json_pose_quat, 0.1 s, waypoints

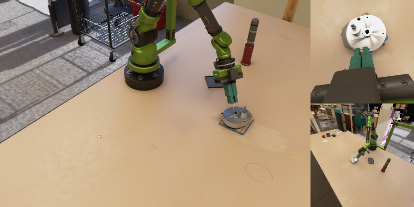R 393 51 64, 50 -25 -83, -44 -90 1, 6. Camera 749 -820 841, -48 57 -66, 77 64 0
{"arm": {"position": [0.393, 0.051, 0.064], "rotation": [0.068, 0.933, -0.213, 0.282], "gripper": 0.006}}

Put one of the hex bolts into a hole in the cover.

{"arm": {"position": [0.393, 0.051, 0.065], "rotation": [0.071, 0.934, -0.213, 0.278], "gripper": 0.000}}
